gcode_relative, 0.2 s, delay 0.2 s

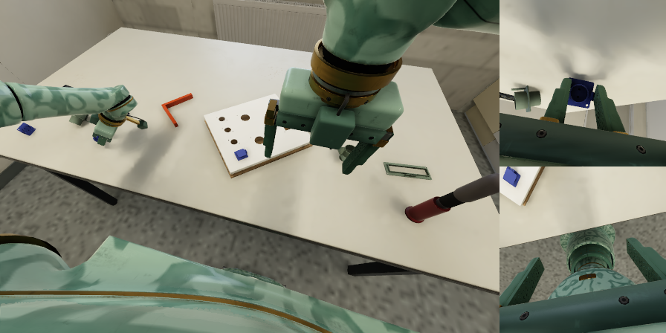R 348 -27 282, 0 0 -100, 0 -100 0, 110. L 446 619 26, -18 66 -73, -96 -28 0, 31. Base. Head 15 58. Camera 170 18 511, 51 14 -85, 26 -97 0

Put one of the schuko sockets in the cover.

T2 G91 G1 X8.7 Y-24.2 Z28.1 A-0.5 B-5.6 C4.5 S28.0
